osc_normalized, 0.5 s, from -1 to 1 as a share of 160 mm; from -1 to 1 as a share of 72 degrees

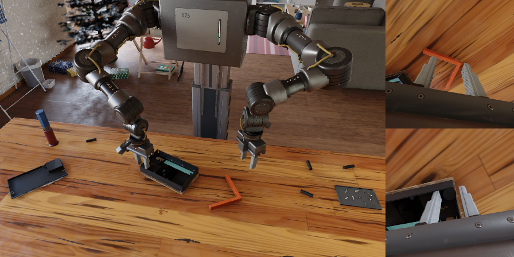R 497 -158 55, 0 1 -100, -28 -96 -1, 34. L 460 274 151, 0 0 -100, 72 69 0, 48. Base. Camera 1221 291 892, -75 -23 -62, -28 96 -2

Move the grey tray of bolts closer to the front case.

[-0.054, -0.206, 0.382, -0.003, 0.007, -0.001, 0.38, -0.064, 0.503, -0.065, 0.000, 0.001, -0.111, -0.20, 0.000, 0.000, 0.000]
